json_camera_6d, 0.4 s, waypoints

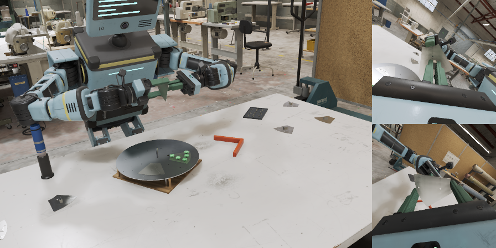R -89 -138 1239, 85 -26 47, 33 -43 -84, 79. L -73 -140 1251, -84 24 -49, -53 -60 60, 7. Base. Camera 645, -6 -92 -39
{"right": {"position": [-0.089, -0.138, 1.239], "rotation": [-0.418, -0.864, 0.282, 0.331, -0.434, -0.838], "gripper": 0.079}, "left": {"position": [-0.073, -0.140, 1.251], "rotation": [0.153, -0.760, -0.632, -0.526, -0.604, 0.599], "gripper": 0.007}, "base": [0.000, 0.000, 0.000]}

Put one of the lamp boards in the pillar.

{"right": {"position": [-0.144, -0.125, 1.217], "rotation": [-0.332, -0.901, 0.278, 0.413, -0.404, -0.816], "gripper": 0.092}, "left": {"position": [-0.075, -0.134, 1.253], "rotation": [0.110, -0.743, -0.661, -0.541, -0.602, 0.587], "gripper": 0.000}, "base": [0.000, 0.000, 0.000]}
